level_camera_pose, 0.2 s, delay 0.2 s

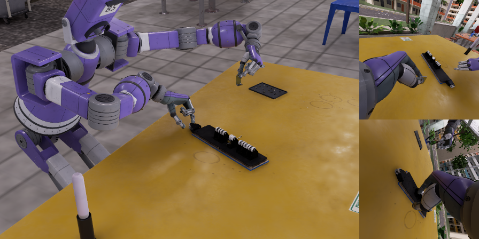R 3 823 1490, 41 80 -43, 79 -9 61, 17, tips 15 24 125, 15 70 125, 6 43 74, -10 40 66. L 224 743 1727, -60 70 -38, -53 0 85, 0, tips 16 -41 123, 17 -53 124, 7 -45 63, -11 -43 56. Base. Camera 905, -2 48 88, 100 3 0
R501706622541580457579491561017t500500500i500500500m500500500r500500500 L556686682440570462447500585000t500500500i500500500m500500500r500500500 B500500500

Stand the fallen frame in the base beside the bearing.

R502708645550572452570499571017 Lt502492497i501507497m500501501
